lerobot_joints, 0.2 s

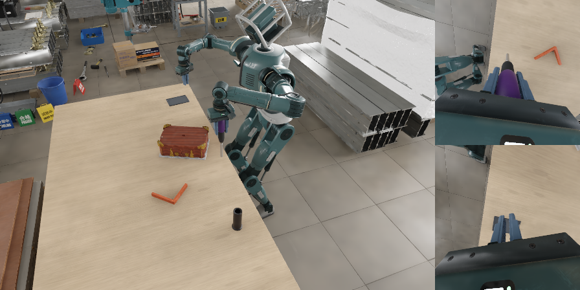R joints 73 69 -67 115 -93 99 -75, 401 -318 222, 0 0 -100, 87 49 1, 9. L joints 135 70 -121 105 -73 98 -57, 404 370 333, 0 -1 -100, 100 0 0, 34. Torso joints 401. Base. Camera 766 1414 1185, -24 -73 -65, -95 33 -2
{"right_j1.pos": 72.9, "right_j2.pos": 69.1, "right_j3.pos": -67.2, "right_j4.pos": 114.9, "right_j5.pos": -92.7, "right_j6.pos": 98.5, "right_j7.pos": -74.6, "right_grip.pos": 8, "left_j1.pos": 134.7, "left_j2.pos": 70.0, "left_j3.pos": -120.7, "left_j4.pos": 105.2, "left_j5.pos": -72.7, "left_j6.pos": 97.8, "left_j7.pos": -57.5, "left_grip.pos": 31, "t1.pos": 400.7, "forward.pos": 0.0, "left.pos": 0.0, "turn_left.pos": 0.0}

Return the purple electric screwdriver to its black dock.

{"right_j1.pos": 72.9, "right_j2.pos": 69.2, "right_j3.pos": -67.2, "right_j4.pos": 115.0, "right_j5.pos": -92.7, "right_j6.pos": 98.5, "right_j7.pos": -74.6, "right_grip.pos": 9, "left_j1.pos": 134.0, "left_j2.pos": 73.4, "left_j3.pos": -120.3, "left_j4.pos": 99.1, "left_j5.pos": -76.3, "left_j6.pos": 100.4, "left_j7.pos": -66.1, "left_grip.pos": 0, "t1.pos": 400.8, "forward.pos": 0.0, "left.pos": -0.1, "turn_left.pos": 0.0}
